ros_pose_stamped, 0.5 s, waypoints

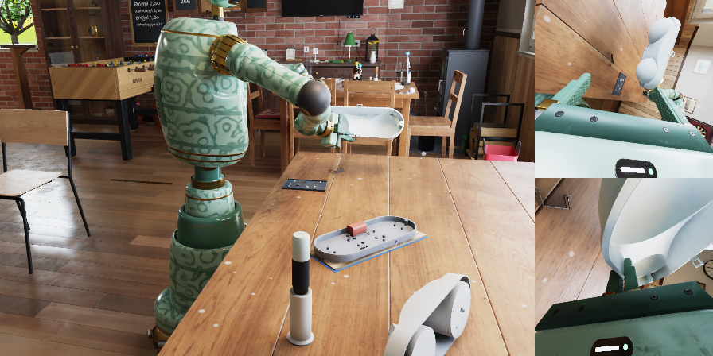R 490 -181 152, 88 27 -39, 26 42 87, 4. L 483 142 223, 9 -85 -52, -12 -53 84, 110. Base. Camera -213 -1621 542, 25 91 -32, 96 -27 -2
right_pose: {position: {x: 0.4896, y: -0.1812, z: 0.1523}, orientation: {x: 0.376, y: 0.745, z: 0.384, w: 0.396}}
right_gripper: {position: 0.0045}
left_pose: {position: {x: 0.4829, y: 0.1418, z: 0.2230}, orientation: {x: 0.871, y: -0.034, z: 0.068, w: 0.485}}
left_gripper: {position: 0.1098}
base: {forward: 0.0000, left: 0.0000, turn_left: 0.000}

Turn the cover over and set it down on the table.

right_pose: {position: {x: 0.4841, y: -0.0872, z: 0.1551}, orientation: {x: 0.273, y: 0.683, z: 0.618, w: 0.276}}
right_gripper: {position: 0.0000}
left_pose: {position: {x: 0.4823, y: 0.1075, z: 0.2166}, orientation: {x: 0.778, y: 0.024, z: 0.059, w: 0.626}}
